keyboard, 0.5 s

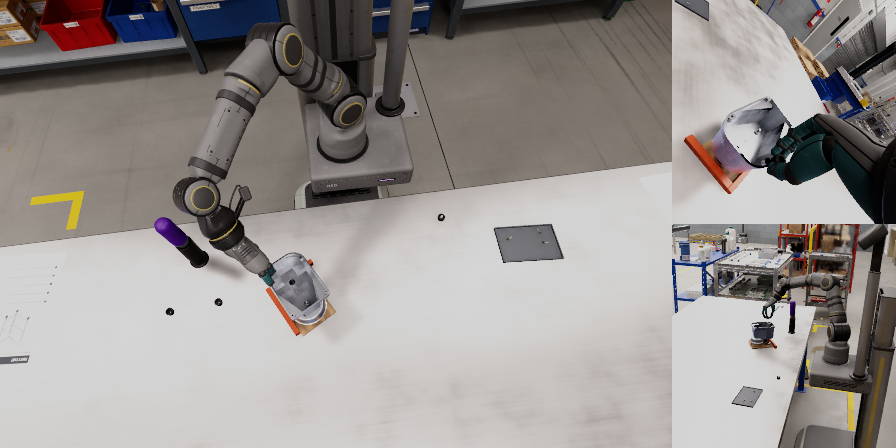R -177 712 259, -1 100 0, 69 0 -72, 10, tips 13 26 105, 20 46 106, 6 52 106. Base. Camera 870, -4 89 46, 100 4 0

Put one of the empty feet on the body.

> d5 f14 s2 x10
